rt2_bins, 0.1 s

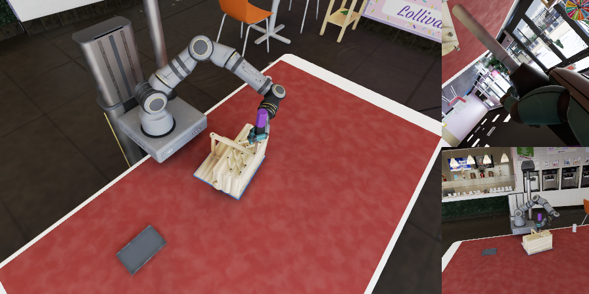R 454 89 277, -35 -93 -9, 94 -34 -7, 0, tips 30 55 85, 16 29 61, 5 28 60. Base. Camera 761 -390 946, -40 46 -79, 74 67 1

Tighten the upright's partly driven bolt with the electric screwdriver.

0 128 128 126 128 128 128 255 128 128 128 128 128 128 128 128 128 128 128 128
